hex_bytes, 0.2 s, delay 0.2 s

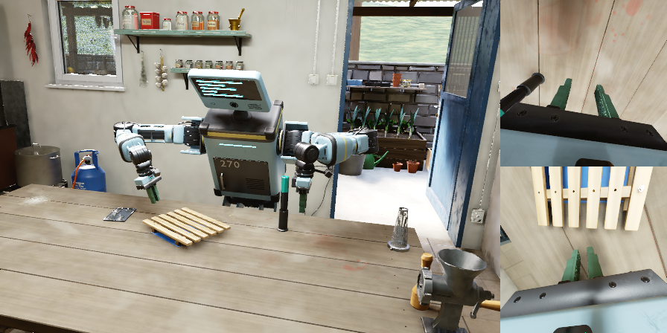R -400 598 1609, 26 96 5, -45 17 -88, 14. L 210 519 1358, 0 100 0, -24 0 -97, 44. Base. Camera 691, 1 26 97, 100 -3 0

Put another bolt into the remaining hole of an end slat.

5F980177981597C6D9DFF8008008008008008009A1800800800
